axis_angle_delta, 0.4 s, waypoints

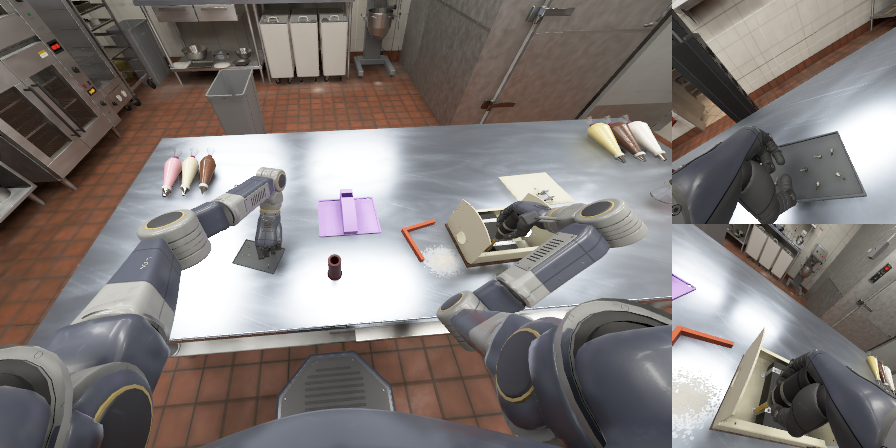R 435 -514 149, 5 1 -100, 98 -17 5, 26, tips 15 28 123, 23 68 125, 6 71 125, -10 43 56, -21 42 51. L 493 199 28, -2 18 -98, 100 -2 -2, 6, tips 17 -32 107, 18 -62 108, 6 -43 74, -10 -40 66, -22 -39 60. Base. Camera 108 -7 672, 59 -4 -80, -7 -100 0

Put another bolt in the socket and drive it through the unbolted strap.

right position: 0.0 0.0 -0.4; rotation: -0.70 -0.56 0.44 0.1; gripper: 1.1; thumb: 0.3 3.0 -1.2; index: -0.2 -1.2 -0.4; middle: 0.0 -1.7 -0.6; ring: 0.0 -0.1 0.1; little: 0.1 -0.1 0.0
left gripper: 0.5; thumb: 0.0 0.0 0.0; index: 0.0 0.0 0.0; middle: 0.0 0.0 0.0; ring: 0.0 -0.1 -0.1; little: 0.0 0.0 0.0
base: 0.0 0.0 0.0
